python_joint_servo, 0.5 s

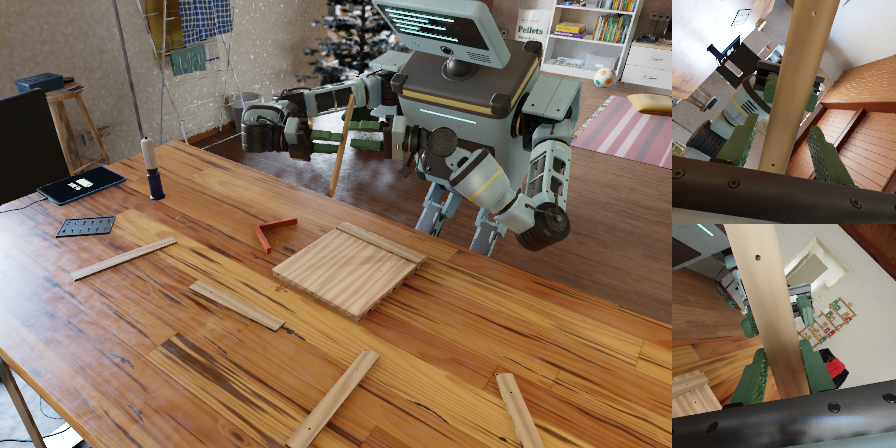R joints 113 36 -76 68 -10 84 -143, 546 -101 341, -42 91 0, 46 21 86, 35. L joints 88 21 -50 119 -134 39 -38, 509 -82 356, 43 -90 0, 46 22 86, 55. Torso joints 365. Base. Camera 1456 575 818, -68 -51 -53, -60 80 1
right.servo_j([1.975, 0.623, -1.331, 1.192, -0.167, 1.459, -2.494])
right.gripper.move(0.035)
left.servo_j([1.532, 0.374, -0.865, 2.077, -2.337, 0.687, -0.670])
left.gripper.move(0.055)
torso.move(0.365)
base.move(0.000, 0.000, 0.000)

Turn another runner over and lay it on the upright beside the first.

right.gripper.move(0.000)
left.servo_j([1.543, 0.335, -0.876, 2.037, -2.353, 0.685, -0.675])
